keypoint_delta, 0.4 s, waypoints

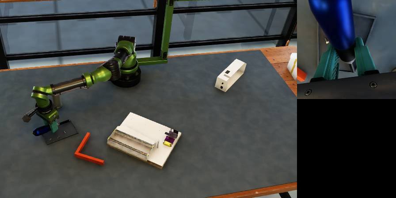R -348 1196 1081, 8 99 9, -80 0 61, 29. Camera 1243, 5 68 73, 100 -7 0

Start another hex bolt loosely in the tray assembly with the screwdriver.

R504502502491500508506499496
